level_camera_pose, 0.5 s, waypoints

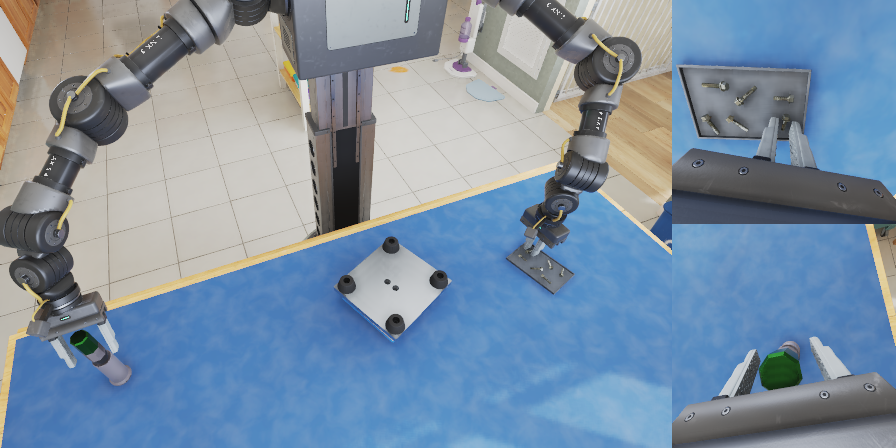R -512 788 348, 16 91 -39, -93 0 -38, 70. L 521 912 693, 0 100 0, -46 0 89, 17. Base. Camera 929, -2 75 66, 100 2 0
R372697337516591461407500462070 L630728423500600500454500589017 B500500500

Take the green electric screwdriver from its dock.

R372697337516591461407500462024 L630728423500600500454500589008
